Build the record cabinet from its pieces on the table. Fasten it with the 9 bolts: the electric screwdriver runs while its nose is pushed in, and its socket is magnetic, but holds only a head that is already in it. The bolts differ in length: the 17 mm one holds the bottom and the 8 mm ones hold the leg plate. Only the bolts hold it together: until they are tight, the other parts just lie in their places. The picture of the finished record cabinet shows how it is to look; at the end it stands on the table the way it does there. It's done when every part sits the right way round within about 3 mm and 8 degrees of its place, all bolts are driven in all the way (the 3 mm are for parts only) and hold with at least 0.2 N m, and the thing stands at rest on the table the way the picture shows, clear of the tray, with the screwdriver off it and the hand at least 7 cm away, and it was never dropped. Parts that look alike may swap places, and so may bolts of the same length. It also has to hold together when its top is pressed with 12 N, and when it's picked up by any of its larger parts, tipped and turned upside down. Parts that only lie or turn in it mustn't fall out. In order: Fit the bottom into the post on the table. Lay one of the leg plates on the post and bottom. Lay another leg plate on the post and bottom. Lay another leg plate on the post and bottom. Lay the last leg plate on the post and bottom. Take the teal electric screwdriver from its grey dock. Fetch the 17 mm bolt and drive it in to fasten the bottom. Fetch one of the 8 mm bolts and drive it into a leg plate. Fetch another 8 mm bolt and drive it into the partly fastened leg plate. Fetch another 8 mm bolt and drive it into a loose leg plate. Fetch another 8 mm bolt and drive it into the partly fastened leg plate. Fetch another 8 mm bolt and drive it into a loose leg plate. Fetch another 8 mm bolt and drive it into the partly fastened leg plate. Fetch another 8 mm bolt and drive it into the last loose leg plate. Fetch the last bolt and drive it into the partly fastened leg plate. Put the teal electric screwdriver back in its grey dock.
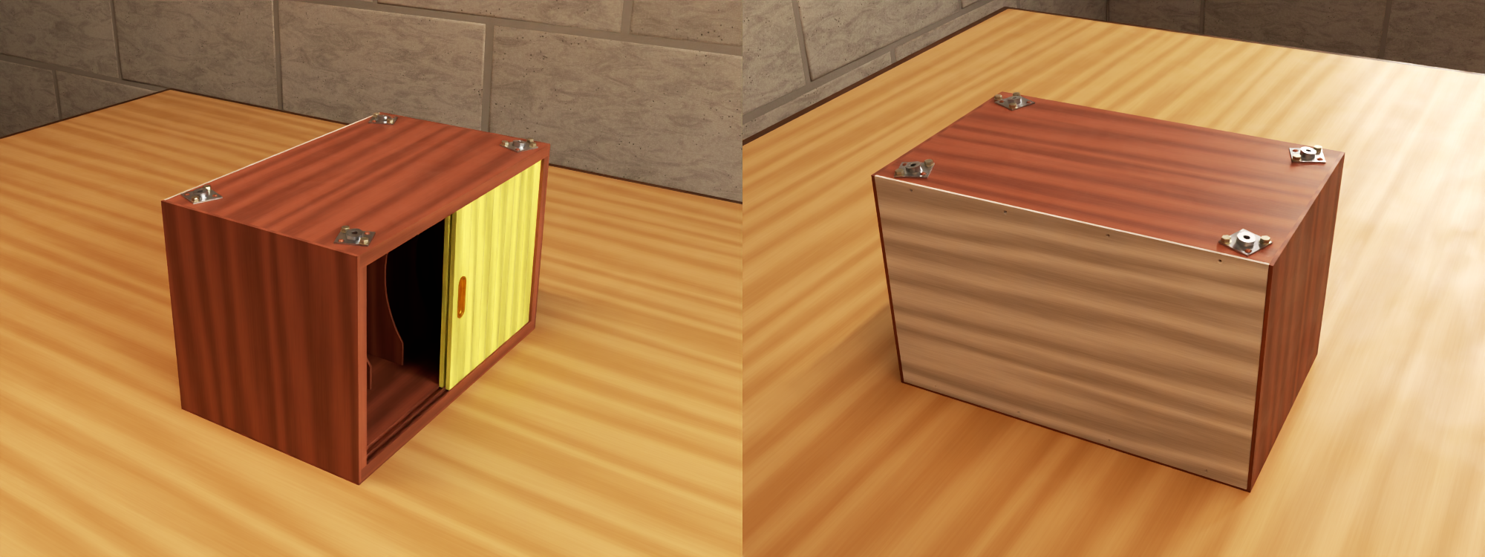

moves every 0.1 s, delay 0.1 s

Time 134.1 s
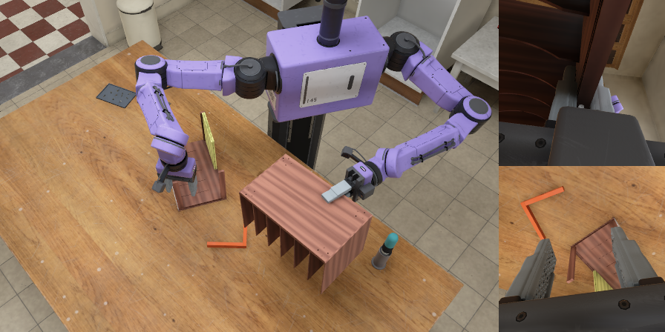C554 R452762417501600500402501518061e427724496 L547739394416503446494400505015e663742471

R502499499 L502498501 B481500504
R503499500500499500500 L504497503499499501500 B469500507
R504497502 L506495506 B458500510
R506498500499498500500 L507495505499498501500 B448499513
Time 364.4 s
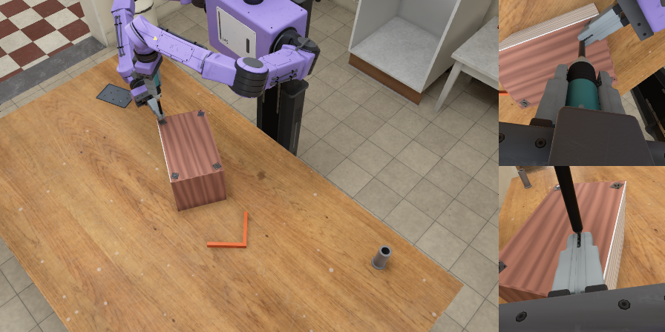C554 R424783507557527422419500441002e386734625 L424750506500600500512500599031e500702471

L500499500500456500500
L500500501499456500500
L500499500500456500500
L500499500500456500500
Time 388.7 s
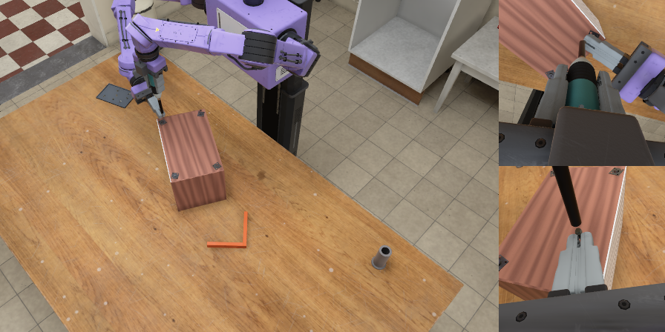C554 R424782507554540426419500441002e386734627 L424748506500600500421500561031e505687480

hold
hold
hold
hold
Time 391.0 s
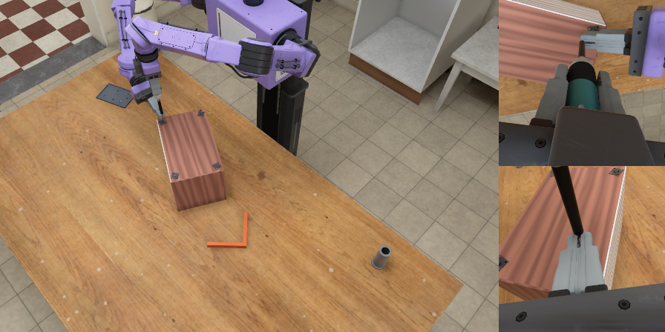C554 R424782507554540426419500441002e386734627 L424750506500600500473500596031e503692477

L500501500500544500500
L500501500500544500500
L500500499501534500500
L502500500500521501500
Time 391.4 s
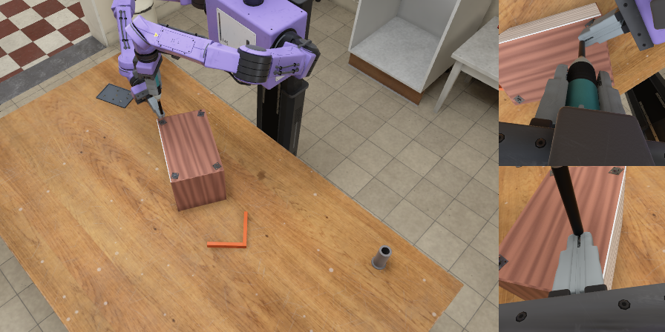C554 R424783507554540426419500441001e386734626 L424750506500600500522500597031e501696474

hold
hold
hold
hold
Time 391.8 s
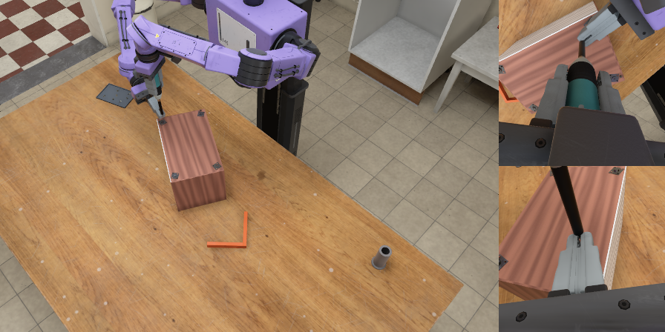C554 R424783507554541426419500441002e386734626 L425750506499600500534500594031e502698473

hold
L500500500
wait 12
R500498501499500500514
R500499501499500500508
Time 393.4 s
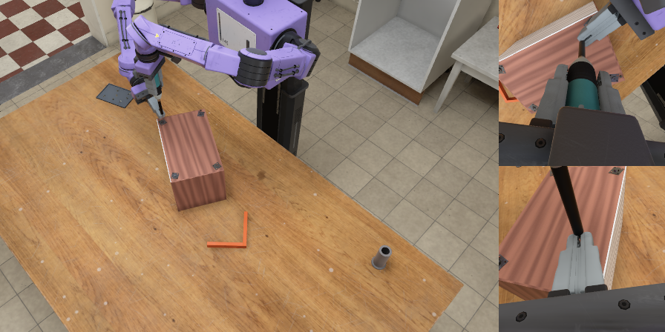C554 R424782507554540426419500441016e386734627 L425750506499600500534501594031e502698473

hold
hold
hold
R500499501 L500497500
R499498502 L500496500
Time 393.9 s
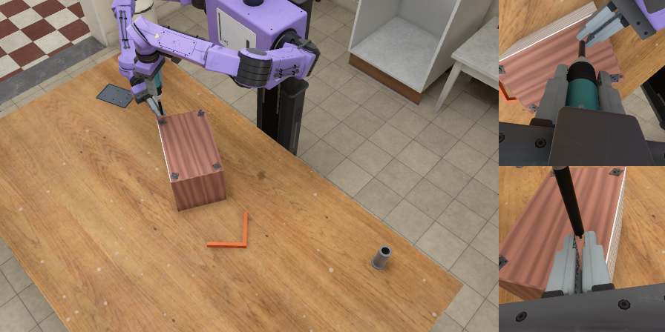C554 R424782507554540426419499441009e386734627 L425751506499600500534501594031e502698473

R495497507501499502500 L503492501
R491497512501499505500 L507487503500501500500
R485500521503497512500 L517486509500502500500
R479505530504494520500 L528489516500503499500
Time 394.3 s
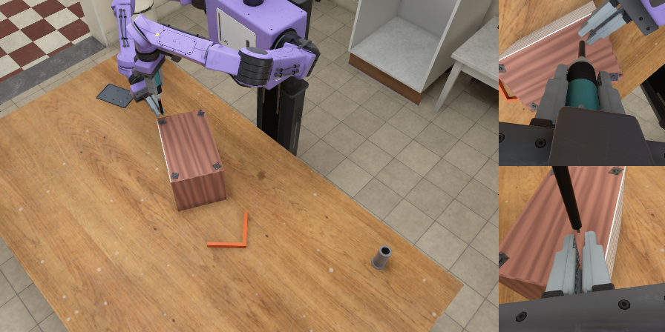C554 R422782509553542426420497441009e387732630 L425748507499600500535501594031e503696473

R473511539506491528500 L541498523500504499500e523493490
R468518547508488533500 L551509527500504499500
R464523551509487534500e512487530 L557519529500504500500
R462526553510486532500 L557526528500504500500
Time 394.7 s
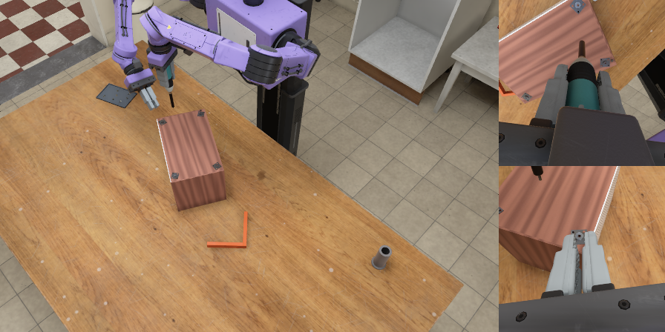C554 R413785522544561434430478432009e390725639 L438748514499600499538501592031e511694470

R461529554510486529500 L549529524501504499500
R461530555511486527500 L539528520501503499500e511506489
R462532555511485525500e513510528 L527524514501502499500
R462533555511485524500 L517518509500502499500
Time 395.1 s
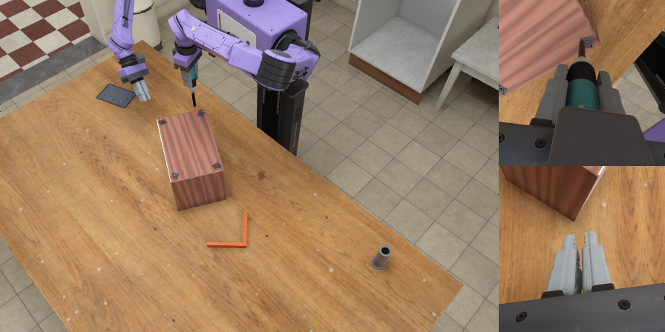C554 R401794540530579447450466420009e394726649 L454757522499600500542500591031e517696466

R463534554512485522500 L509511505
R464534554513484522500 L504505503
R465534554514484521500 L502501501500500500500
R465535554514483520500
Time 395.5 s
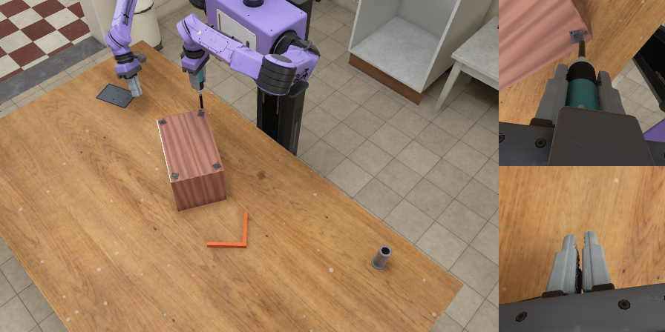C554 R390804555518590460471466411009e397730655 L457761524500600500543500590031e517697465

R464535553515482520500
R464536553517481520500
R466537552518481519500
R467538550519481517500
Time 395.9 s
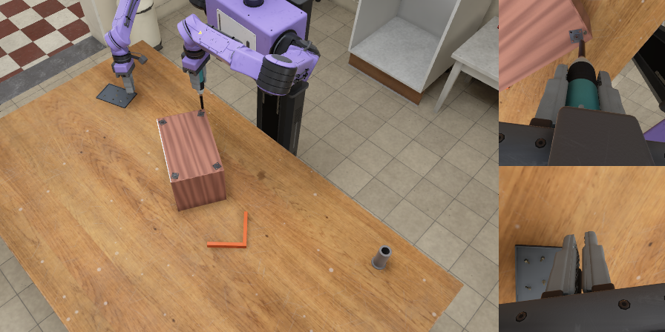C554 R377817574501598479499479402009e401734660 L457761524500600500543500590031e517697465

R470538544516484514500
R475536536513487511500
R482530527508492507500
R489522517
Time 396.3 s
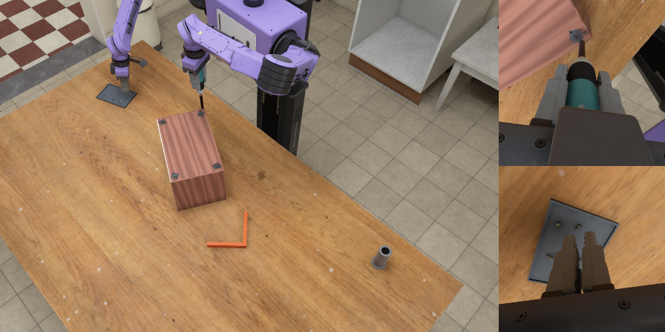C554 R368829587488599494518497402009e400734659 L457761524500600500543500590031e517697465

R494513509
hold
hold
hold
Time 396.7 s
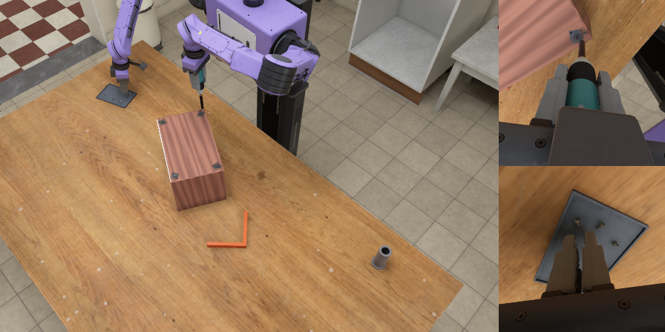C554 R365833590486599496521499402009e399734658 L457761524500600500543500590031e517697465

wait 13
L500500500
R500503500500499500500 L501502500
R500506500500497500500 L502504500
R500510500500495500500 L502506499
R499512499500495500500 L502508499
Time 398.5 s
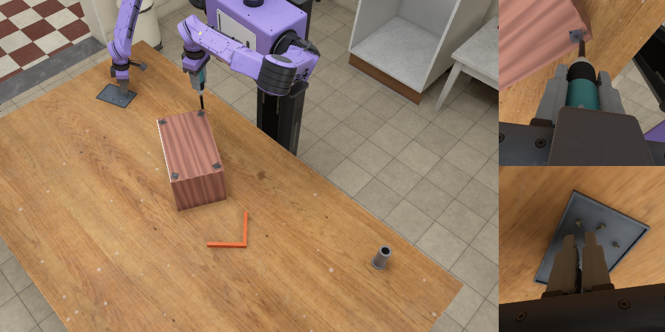C554 R365835591487599496522499403009e399734657 L457762524500600500543500590031e517698465

R499512499500496500500 L501507499
R500510499 L501506500
R500507500 L501504500
R501504500
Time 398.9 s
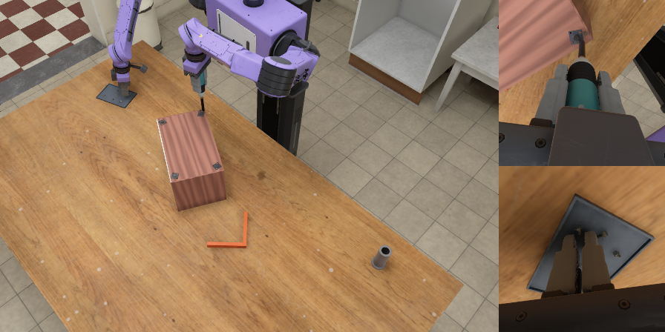C554 R365838590487599496526499404009e397733655 L458765523500600500543500590031e517699465

R501502500 L500501500
R501501500 L500500500
hold
hold
hold
